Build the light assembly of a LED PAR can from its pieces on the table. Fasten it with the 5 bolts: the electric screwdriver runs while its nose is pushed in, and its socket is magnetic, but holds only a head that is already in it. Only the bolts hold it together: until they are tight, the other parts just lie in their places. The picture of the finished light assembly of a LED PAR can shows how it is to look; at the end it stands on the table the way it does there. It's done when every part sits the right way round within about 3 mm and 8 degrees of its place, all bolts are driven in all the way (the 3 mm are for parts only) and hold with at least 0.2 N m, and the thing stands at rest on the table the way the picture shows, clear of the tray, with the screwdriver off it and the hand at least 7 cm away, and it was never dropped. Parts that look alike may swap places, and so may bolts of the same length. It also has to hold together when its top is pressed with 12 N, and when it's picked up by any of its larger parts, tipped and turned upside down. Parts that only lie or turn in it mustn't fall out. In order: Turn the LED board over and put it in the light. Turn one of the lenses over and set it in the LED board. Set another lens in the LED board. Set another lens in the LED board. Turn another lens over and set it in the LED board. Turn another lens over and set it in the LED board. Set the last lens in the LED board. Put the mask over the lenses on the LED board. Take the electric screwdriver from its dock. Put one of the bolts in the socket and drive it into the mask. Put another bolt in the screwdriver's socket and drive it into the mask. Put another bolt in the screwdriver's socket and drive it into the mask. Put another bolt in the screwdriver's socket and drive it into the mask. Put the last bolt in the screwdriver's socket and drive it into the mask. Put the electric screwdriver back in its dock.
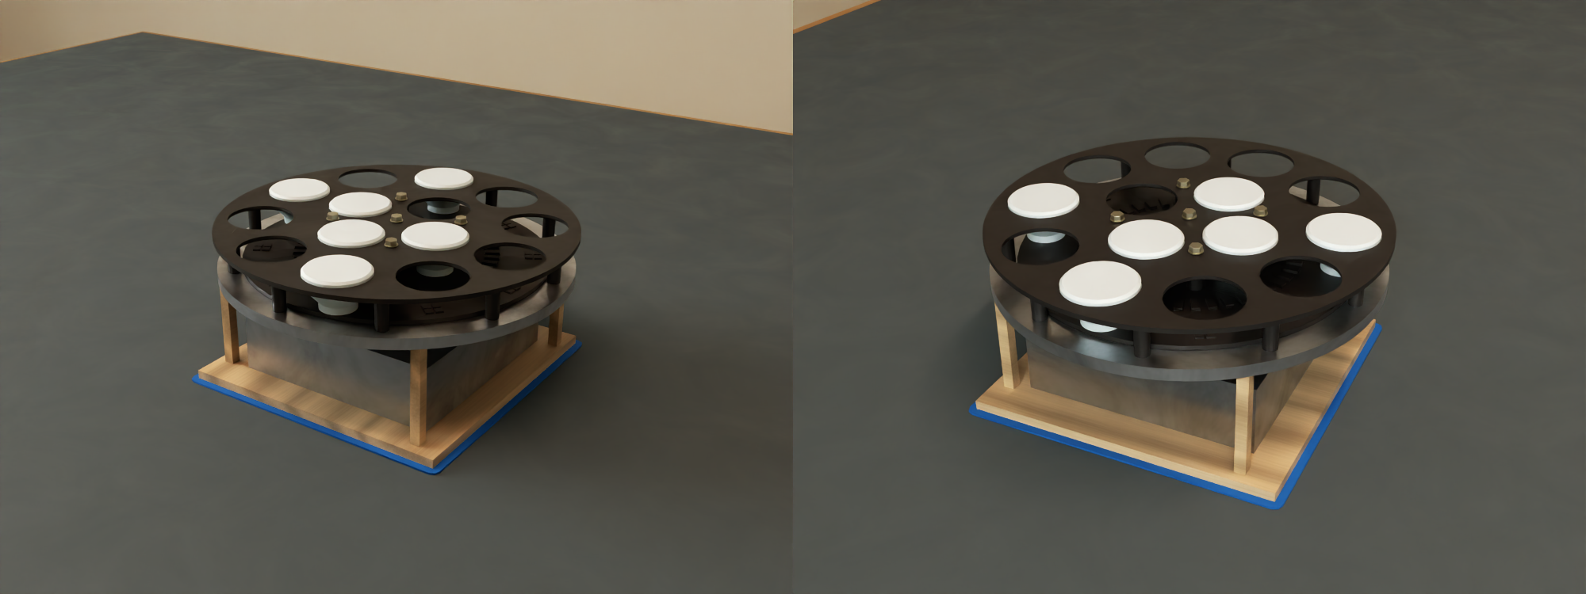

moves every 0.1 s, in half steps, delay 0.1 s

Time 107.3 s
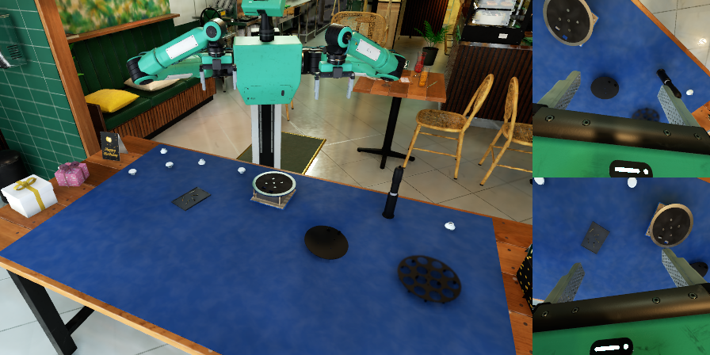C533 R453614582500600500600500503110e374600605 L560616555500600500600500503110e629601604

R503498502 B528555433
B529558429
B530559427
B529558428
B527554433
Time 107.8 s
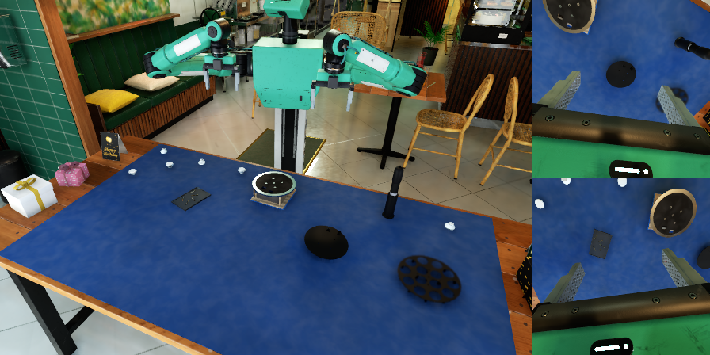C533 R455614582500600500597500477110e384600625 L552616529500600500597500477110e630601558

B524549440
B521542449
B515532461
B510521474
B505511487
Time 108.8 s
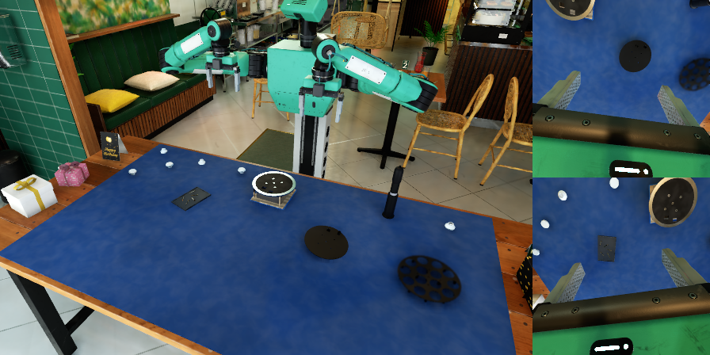C533 R456614582500600500592500460110e394600637 L542616513500600500592500460110e625601528

hold
hold
hold
hold
hold
hold
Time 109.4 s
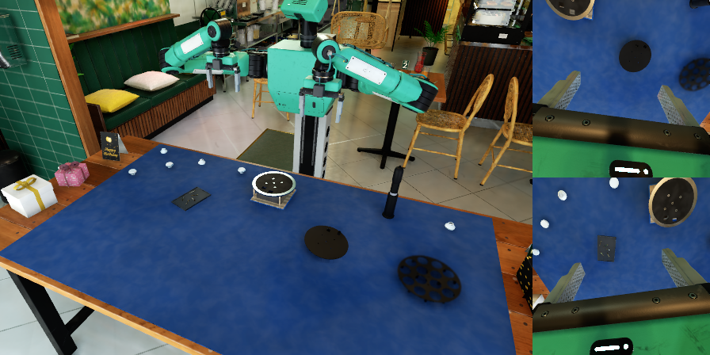C533 R456614582500600500592500460110e394600637 L542616513500600500592500460110e625601528

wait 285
L497500498498500503500
L492502494496502505500
L487504487494504508500
L484506482491506511500e503502500
L479506475486508514500
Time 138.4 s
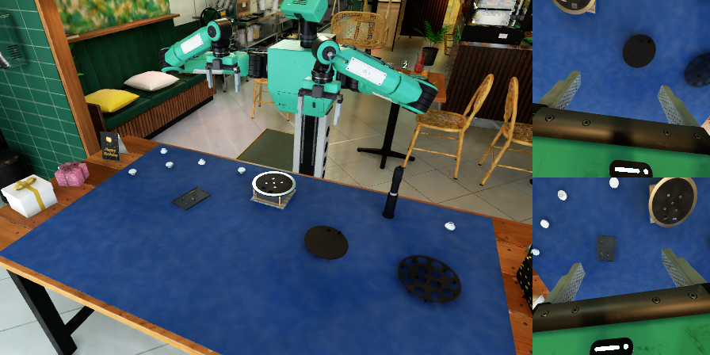C533 R456614582500600500592500460110e394600637 L540617510495600496591503458110e625601528

L474506469482508516500e506502502
L469506462481510518500
L465502457477514520500e507506501
L462498452473516522500
L463494447467518522500e512506502
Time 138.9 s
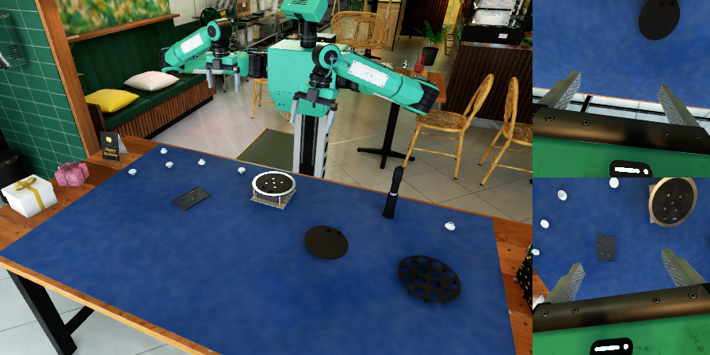C533 R456614582500600500592500460110e394599637 L531618499477595479584508447110e627602528

L461490443461522523500
L459482439455524521500e515506504
L460476438451526520500
L462466439447530519500e515508504
L461458443439532518500
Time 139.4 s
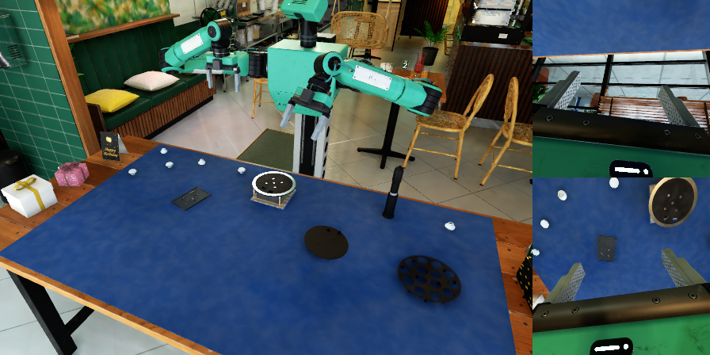C533 R456614582500600500592500460110e394600637 L520614482454575452569497428110e631604529

L462450449435534514500e516510505
L464444459430536511500
L467436468424536509500e519510505
L468434482421538506500
L474436497416538502500e518508507
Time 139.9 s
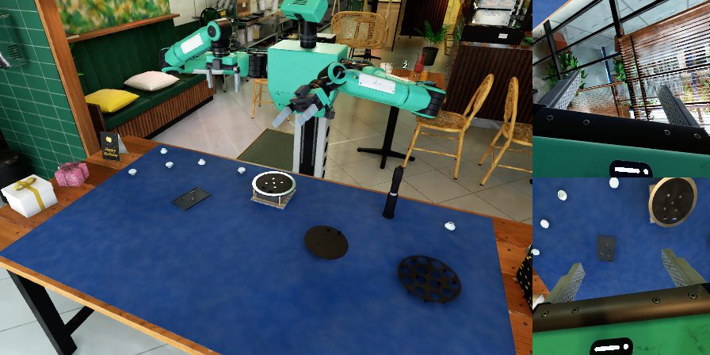C533 R456614582500600500592500460110e394599637 L510599471430533437545452425110e635606531

L478440511412538499500
L479440527408538496500
L479442542405538494500
L478446559399536491500
L480450573395536490500
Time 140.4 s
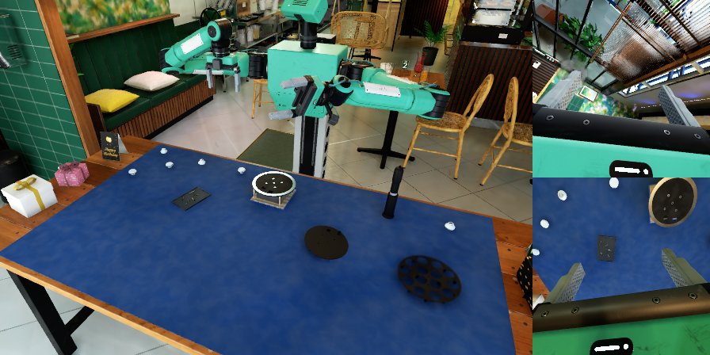C533 R456614582500600500592500460110e394600636 L505585477412493453524408469110e640609532

L479464583393538489500
L481484587396538486500e491504495
L484510590398536483500
L491538585401536477500e487508494
L499562576404538472500
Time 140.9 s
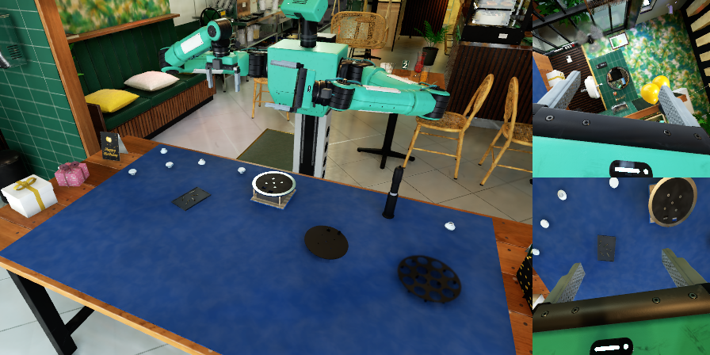C533 R456614582500600500592500460110e394600637 L500583501401486505515422561110e639609532

L508580560408538468500e487504494
L518594545414538467500
L530610529420538462500e487506494
L541612512426536459500e487506494
L551610494431534455500e487504494
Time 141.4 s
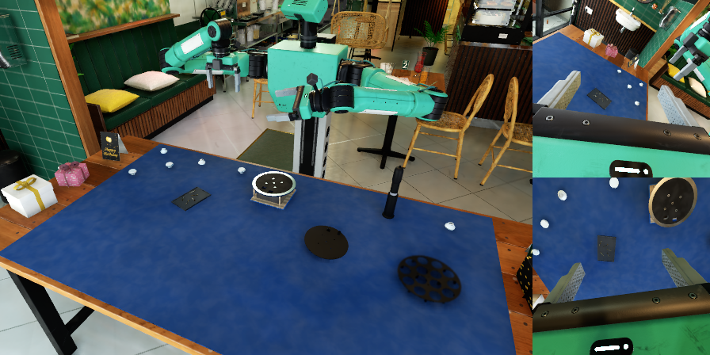C533 R456614582500600500592500460110e394600637 L505610511412534532527479594110e637610531

L560604479438532456500e488500496
L569598471445530454500e488502496
L574586462451526453500e488502496
L578572457456524452500e487500494
L579562456462522454500e487500494
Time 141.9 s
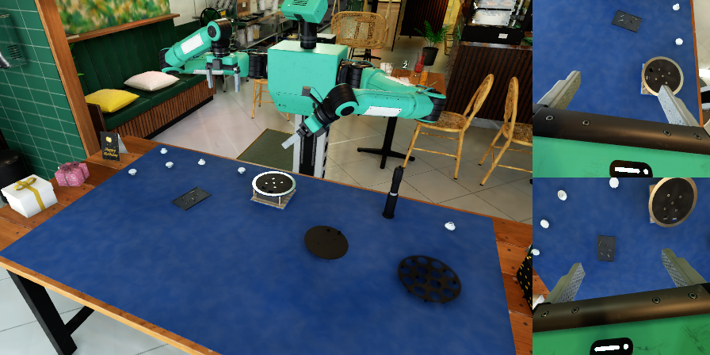C533 R456614582500600500592500460110e394600637 L524634502444579524549509586110e636611531

L578548457467518455500e488500496
L576540459472514458500
L571524459477512461500e488500496
L566516466480510464500e487502494
L558512472485508468500
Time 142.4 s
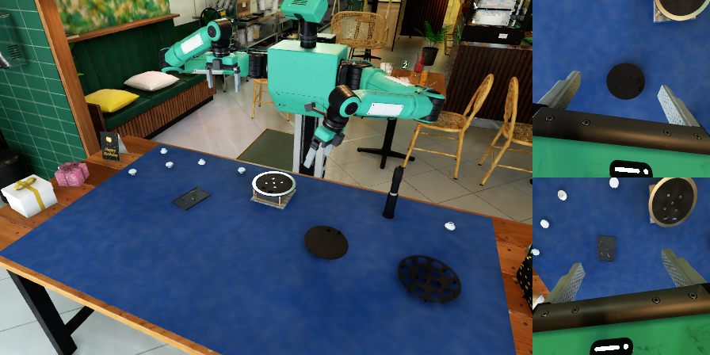C533 R456614582500600500592500460110e394600637 L543644491479597508564507576110e635611530

L550506476488506473500e490500497
L543502481490504477500
L532500485491502483500e492504497
L523496490494502488500
L514500498498502493500
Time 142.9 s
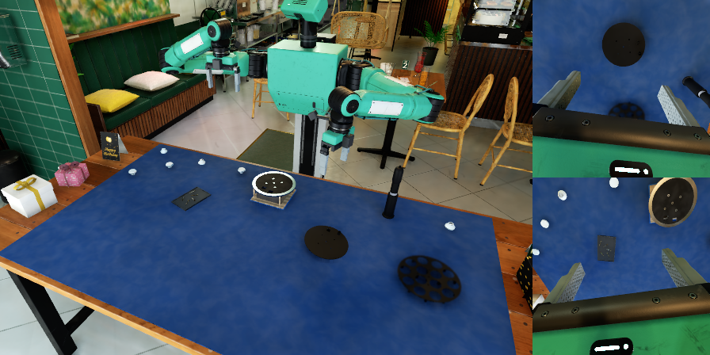C533 R456614582500600500592500460110e394599637 L553645485498600501568501574110e634610530

L507502501498500496500
L502498501
hold
hold
hold
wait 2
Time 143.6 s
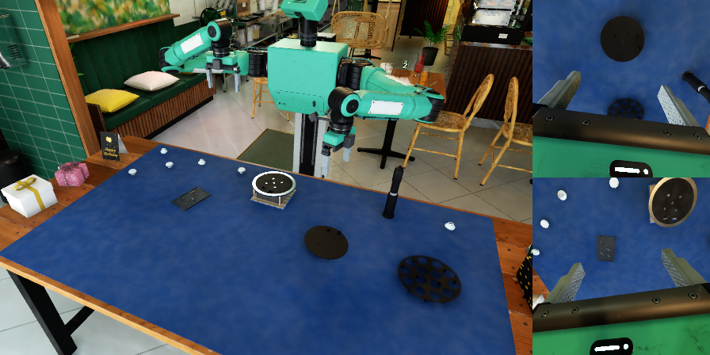C533 R456614582500600500592500460110e394599637 L554645485500600500568500574110e634610530

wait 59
R500498503500500500460 L502498501500500500460
R504496501498502496460 L505502504500496500460
R510492497496504492460e498494509 L508510506500488500460
R519492492494506482460 L514528511502472501460
R530492488490508474466 L520548513503458502460
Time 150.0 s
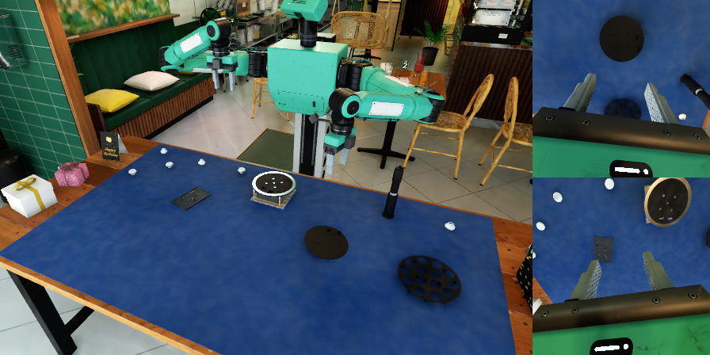C533 R458613581506600498591493458038e393599638 L556649486499600500560500580049e636613531

R538500482486512466500 L524570514503448502479
R544512477486514463500 L524586514503444502500
R546520475488514460500 L523594513505440504500
R544522477488512460500e490542523 L522594515506440502500e526534516
R542522477488512460500 L522594515506440502500
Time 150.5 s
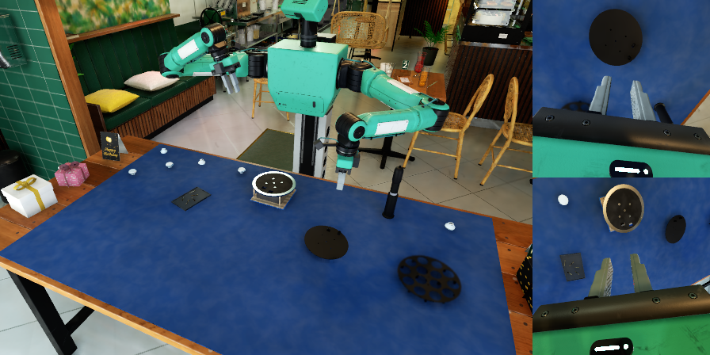C533 R470617574538591485577460451026e391608642 L562671489496600504512497599028e644622535

R542522480488512460500 L522592515504442501500
R542524480490510458500 L520594516504440501500
R542522480491510457500 L516592515506440502500
R543522481491510457500 L514596514507440501500
R544520484492510458500 L513598513507442501500
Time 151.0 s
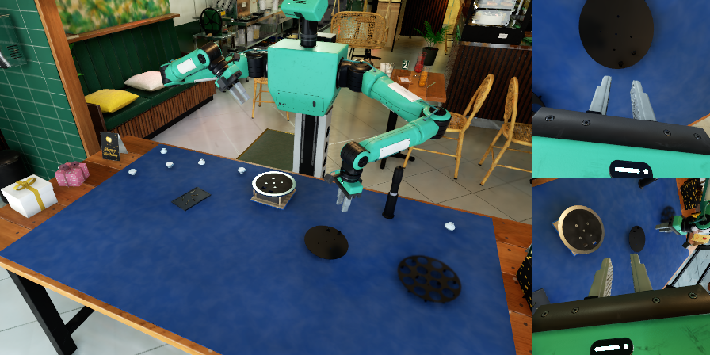C533 R481623568566570473551431449026e389621649 L566697493493600506459491591028e649632539

R542520482492508458500 L513594513506444499500
R541520481492508458500 L511586512506448499500
R538520482494508457500 L508566509506458499500
R538520482495506458500e513560510 L502544507503472500500
R539518483495504458500 L499520504500486500500
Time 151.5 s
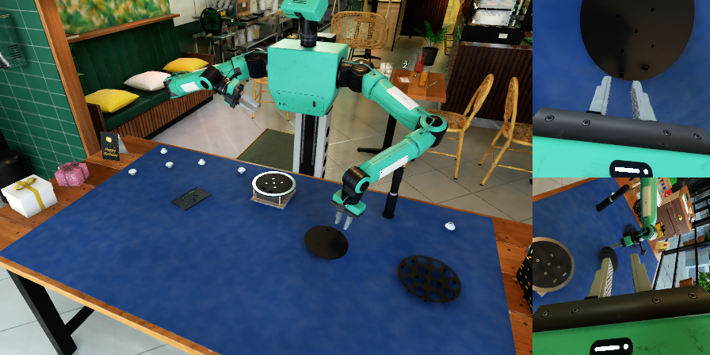C533 R490628563584542465521416450026e390634652 L569716495491599508427487567028e650639541

R541514484494504457500 L499506502500494500500
R541510484495504458500
R539506483496502461500
R531502487497502469500
R521500493499502479500
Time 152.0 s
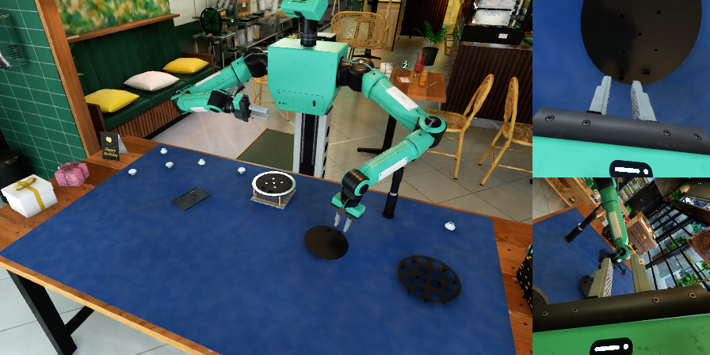C533 R501631558592505461485413453026e399656651 L568718495490599508424487563028e649640541

R510498497499500489500
R504498501
hold
hold
hold
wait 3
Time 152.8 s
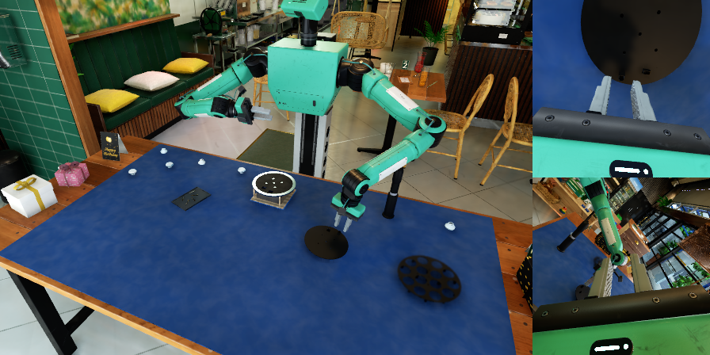C533 R503631557592500461481413454026e400659651 L569718495490599508424487563028e649640541

Le495488493
Le493470487
Le491458483
Le489454481
Le487454482
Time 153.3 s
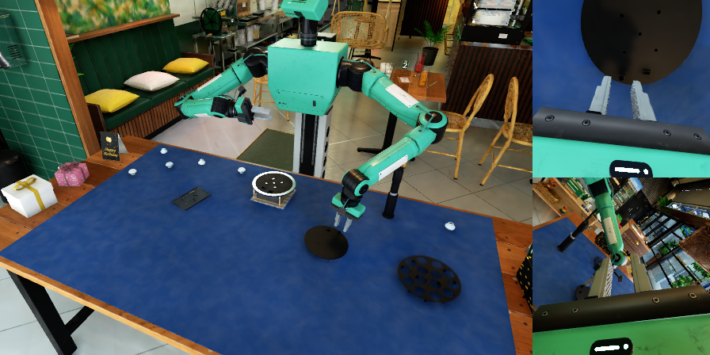C533 R503631557592500461481413454026e400660651 L569718495490599508424487563028e648632538

Le484454482
Re499494502 Le481452482
Le480454484
Le477454484
Le476458486
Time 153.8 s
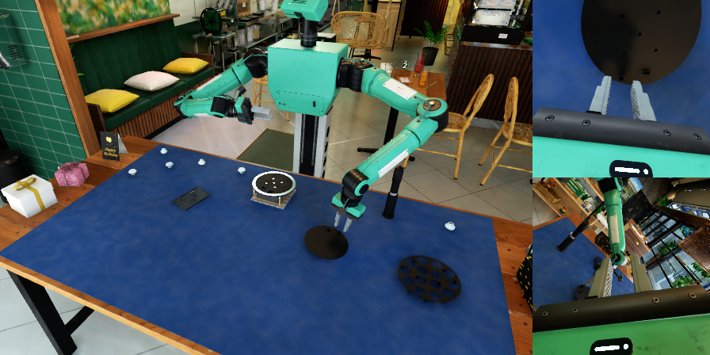C533 R503632557592500462481413454026e400659650 L569718495490599508424487563028e644619534

hold
hold
hold
hold
hold
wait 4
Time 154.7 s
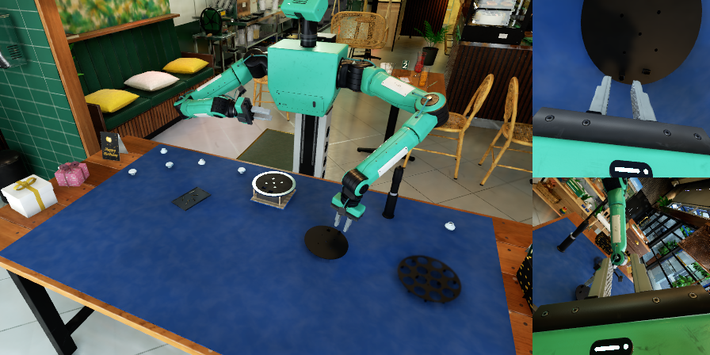C533 R503631557592500461481413454026e400659650 L569718495490599508424487563028e642616533

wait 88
L500504503
L501512506
L501524506
L499530504500502500500
L498530506
L499522504
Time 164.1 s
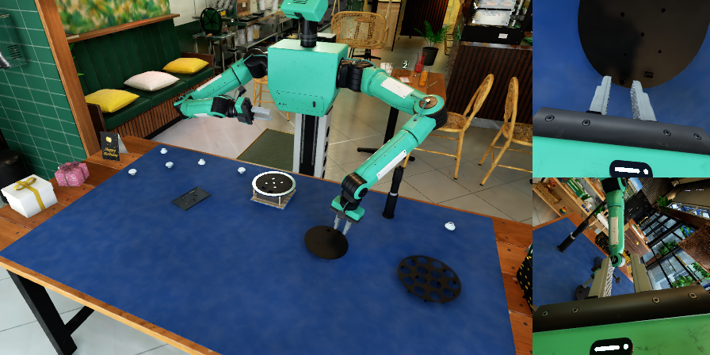C533 R503631557592500461481413454026e400659650 L568724496490599508424487564028e641619533

L501514506
L501508506e487500494
hold
hold
hold
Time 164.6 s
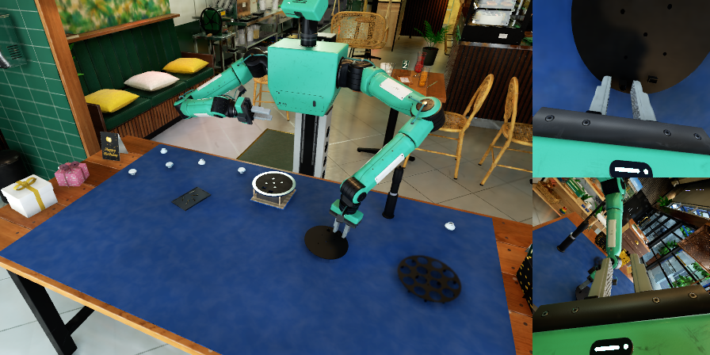C533 R503631557592500461481413454026e400659651 L568727496490599508424487564028e639619532

L499498502500500500472
hold
hold
hold
hold
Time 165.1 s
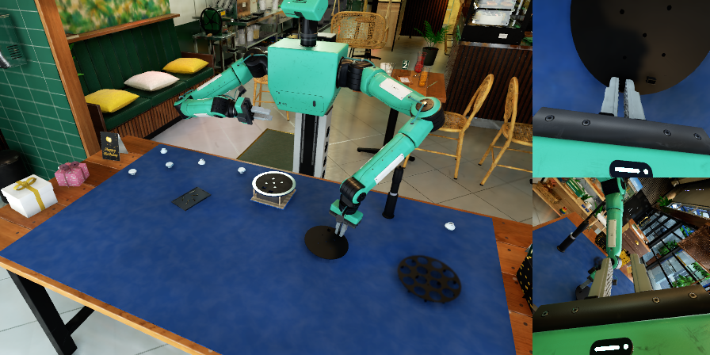C533 R503631557592500461481413454026e400659651 L568727496491599508424487564009e639620532

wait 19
L502496501
L502490501
L500482503
L499462507502496504500
L498442512505492509500
L497422520511488519500
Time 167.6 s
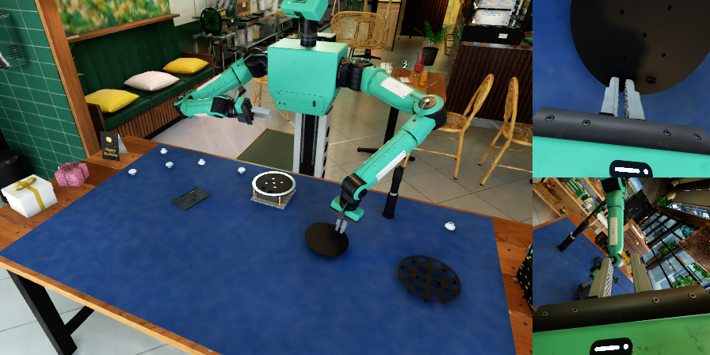C533 R503631557592500462481413454026e400659651 L568720497487599510423484562009e643617534

L495410532516484525500
L493404543518480529500
L491402549521480532500
L488406554523480532500
L485408557523480532500
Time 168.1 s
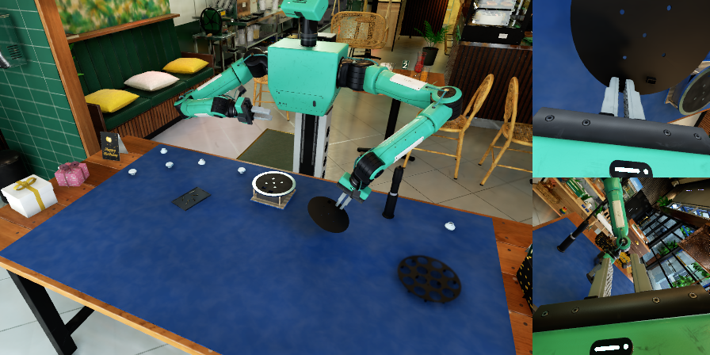C533 R503631557592500462481413454026e400659651 L566696508460589521422455543009e661613544

L485410560525482530500e550492540
L489408562526482531500
L487408561528482530500
L486410563528484530500
L480410563530486529500
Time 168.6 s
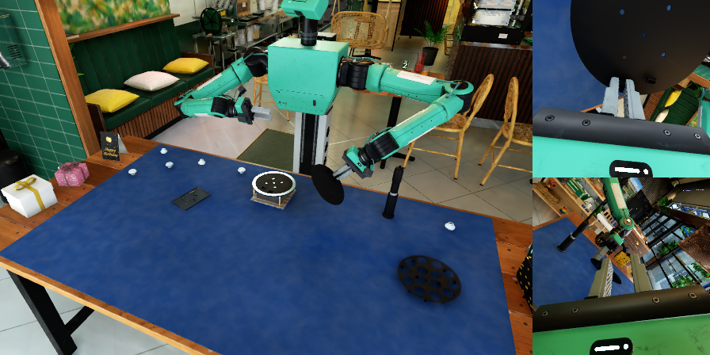C533 R503631557592500462481413454026e400658651 L562672523434569530433428517009e674612557

L477412564530486529500
R500500503 L476412565530488529500
R504498501 L478414569532488528500
R521498493 L474416571532490528500
R538498484 L472420570532492528500
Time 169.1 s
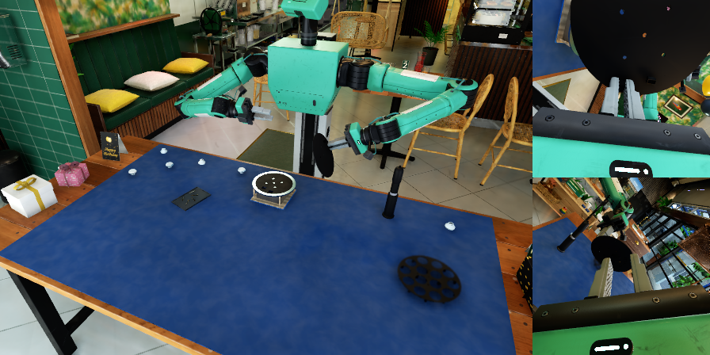C533 R504631557592500462481413454026e400659650 L557652539418543536450414490009e681613565

R556498478 L466422568533492529500
R567498474 L462424567533492529500
R567498474 L456432562531496525500
R566498476 L451442555530496524500
R548498482 L456462542522498517500
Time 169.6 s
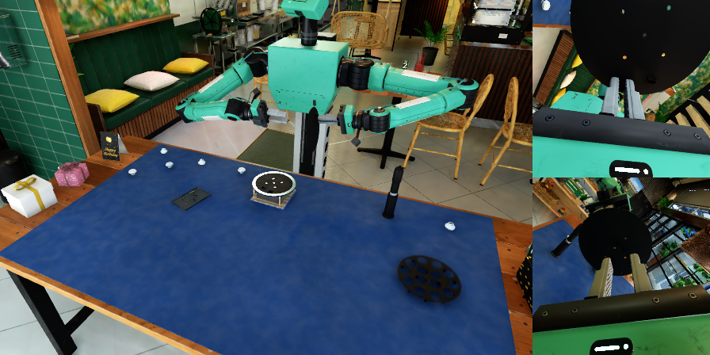C533 R520631550592500462481413454026e405658636 L547632556409511539473411462009e683614568

R529498490e508488468 L469480529513498513500e483502476
R511498499 L483490518507500508500
L494494508
hold
R500498503
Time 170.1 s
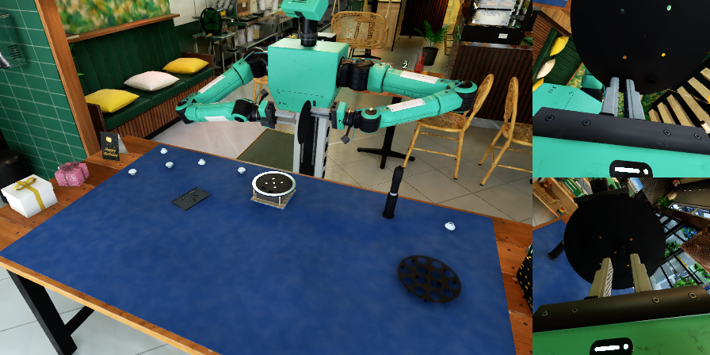C533 R525631548592500461481413454026e407655629 L541628560408500538481413454009e680614564

hold
hold
hold
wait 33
R503498502
R508498499
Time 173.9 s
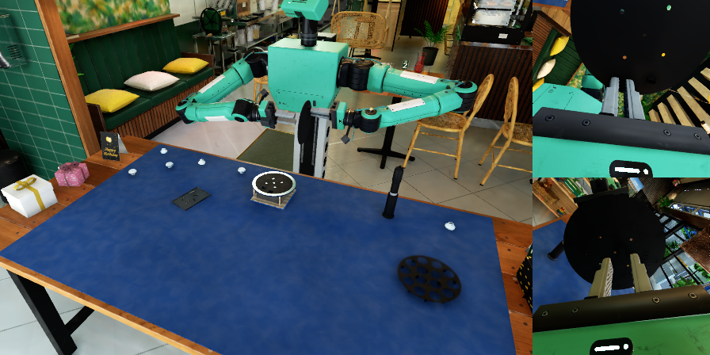C533 R526631548592500461481413454026e407655628 L541629560408500539481413454009e680614564

R517496495
R523496490498500499500
R525496492
R522498495
R515496497
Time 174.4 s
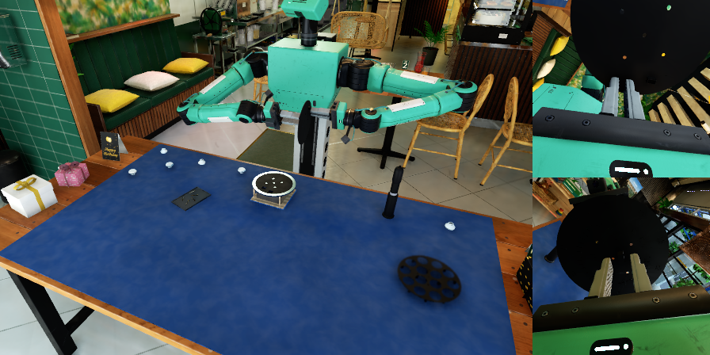C533 R531631545592500462481413454026e410654623 L541629560408500539481413454009e680614564

R511496499
hold
hold
R499498504499500502474
hold
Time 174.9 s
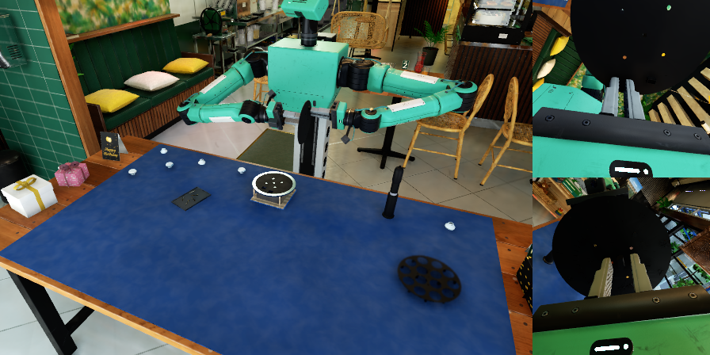C533 R533631545592500462481413454018e411653621 L541629560408500539481413454009e680614564

hold
hold
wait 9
L500498503498500499518
hold
hold
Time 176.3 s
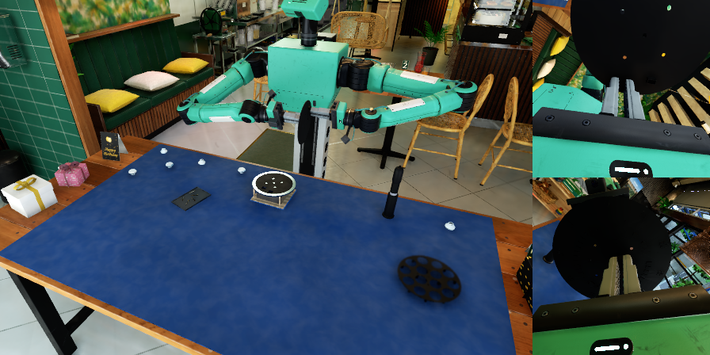C533 R533631545592500462481413455006e411653621 L541628560408500539481413454025e681614564

R499498502
L498498503
hold
hold
hold
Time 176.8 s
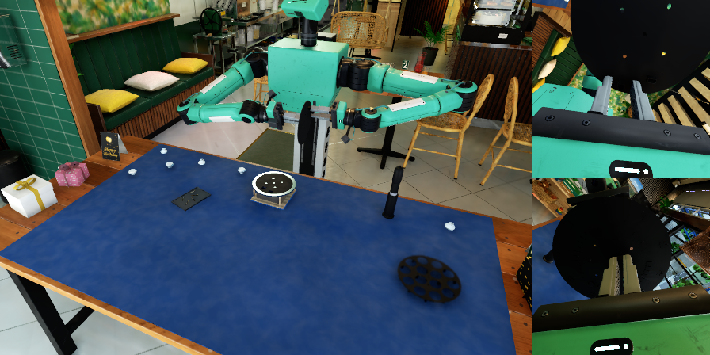C533 R533631544592500462481413455006e411653621 L541628560408500539480413454027e681614564

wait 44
L502498501
L508500499
L519500495499500502500
L530498488492500504500
R498500506503500500500 L537498483481500508526
R493502509510500500500 L538500482468500515500
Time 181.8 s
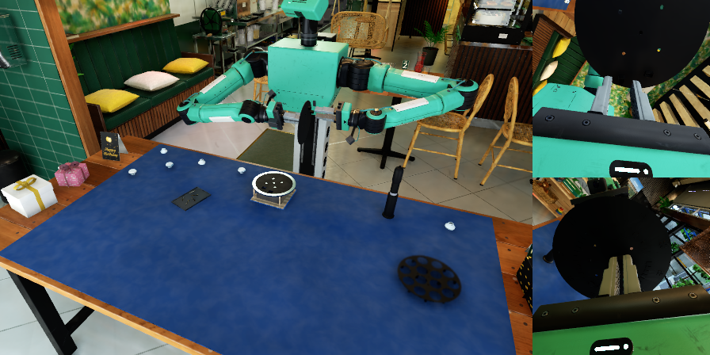C533 R533631545592500462481413454006e411653621 L547629557408500539483410460041e684614569

R483508512522502502500 L536504480454500519500
R473516517535504505500 L535508479444500522500
R467524522546504506500 L532510479440500524500
R464532523553506507500 L530508478440500527500
R463540521557508509500e468422515 L529510477438500527500
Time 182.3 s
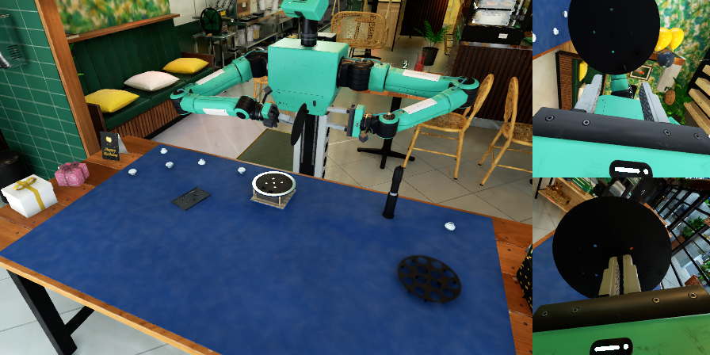C533 R526637549591517461482433428006e402638625 L557631551408500538503400508053e688614575

R467544519557512509500 L527512476438500527500
R471546520557514509500 L527514473438500527500
R474548520555518508500 L525512472438500527500
R475550518554520510500 L522512472439500525500
R478550518552522511500 L522512472439500525500
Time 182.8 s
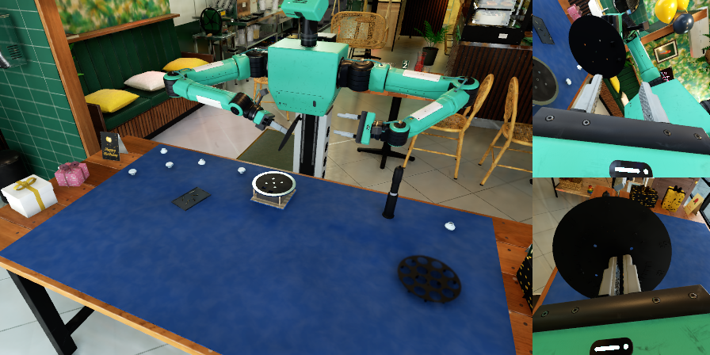C533 R518650553583544465474474407006e397620627 L564635543408500538525424560053e688615576

R481550518552524511500 L522514472438500527500
R483552518551528510500 L522516472438500527500
R483554518550530511500 L517518472438500527500
R482554516548532513500e514458476 L511520473436500526500
R482554516546534513500 L503518477439500525500
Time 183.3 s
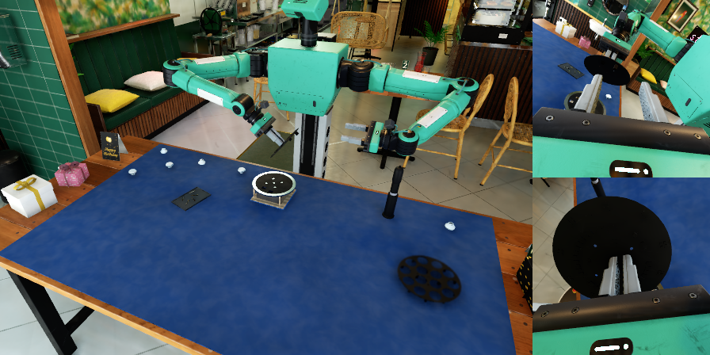C533 R513664557569567471451514414006e400608623 L569639535408500539538477590053e687615574

R483552515543536514500 L492516484443500523500
R485554516543538514500 L485512490454500519500
R486552514542540515500e529476464 L485504496467500512500
R486552514538540517500 L489500501481500508500e493502489
R486550514536542519500e532484459 L495498503492500504500
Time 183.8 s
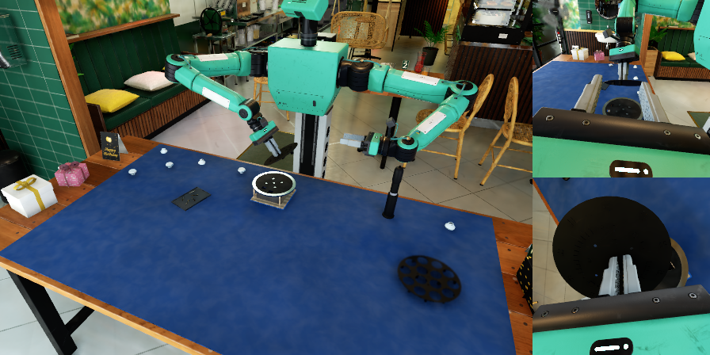C533 R510679560550584479422532446006e406601614 L567643532408500539538516591053e685618570

R486550514533544519500
R488558516532546518500
R488550511528548520500
R487552513527548521500e542498457
R487550513524548522500 Le498494496
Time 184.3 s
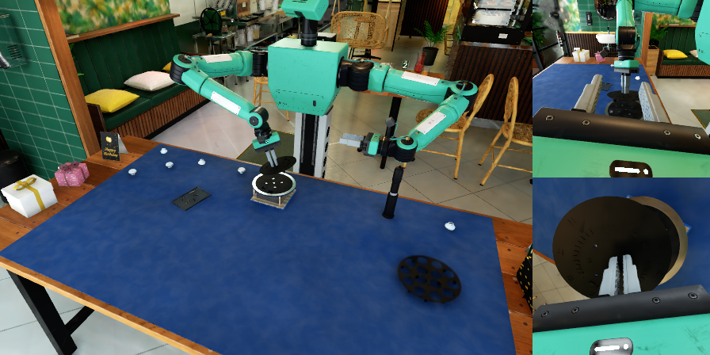C533 R507692563529595488405527488006e413601606 L567642532408500539538517591053e685617570

R488550511523548523500
R491548511520548523500
R491550511515546522500
R492538507512540520500
R493526505507528513500
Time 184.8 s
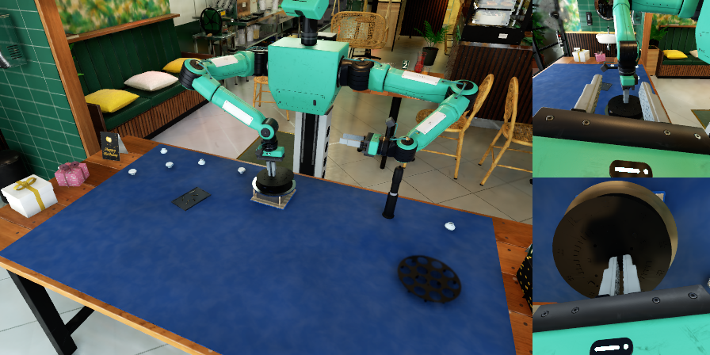C533 R504705565505600498406506533006e425603595 L567643532408500539538517591053e684616570

R496514505504516508500
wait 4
R499498502
L499498504
hold
hold
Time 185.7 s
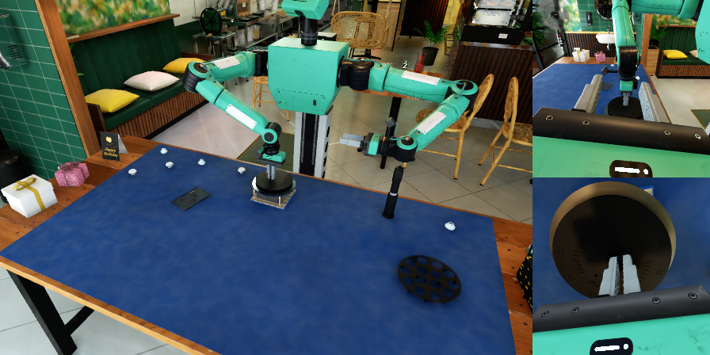C533 R504708565500600501409500542006e429605592 L567643532408500539538517591053e685616570

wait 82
R499500502
R499504502499500502500
R499508502
R499512502
R498514503
R498514503
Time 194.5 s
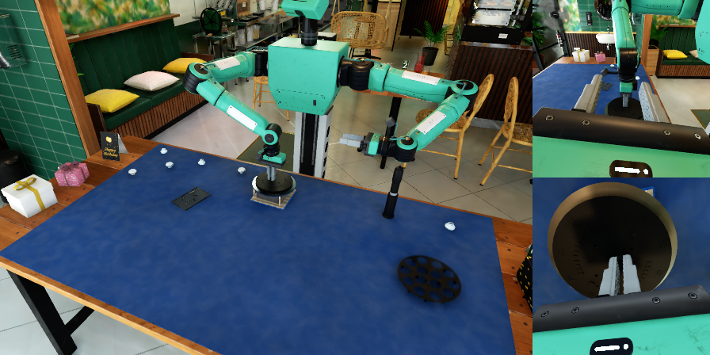C533 R503710565499600500409499542006e429606591 L567643532408500539538517591053e685616570

R499510502
R500506503
hold
hold
R499500502
